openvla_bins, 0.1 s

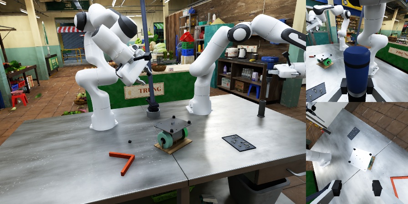R -32 -110 870, 71 64 29, -35 68 -65, 56. L 676 -179 1116, -93 -4 36, 35 -34 87, 31. Camera 541, -5 -95 -31

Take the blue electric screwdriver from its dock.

140 117 127 131 128 141 179 117 132 114 129 132 128 1
